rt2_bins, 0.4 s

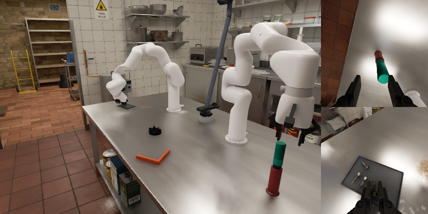R 394 -627 47, -53 -43 -73, -64 77 1, 13. L 303 737 254, 0 0 -100, 34 -94 0, 56. Camera 1022 1076 584, -48 -82 -31, -86 51 -2

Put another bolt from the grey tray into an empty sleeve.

0 132 168 164 165 133 148 254 128 128 128 128 128 128 93
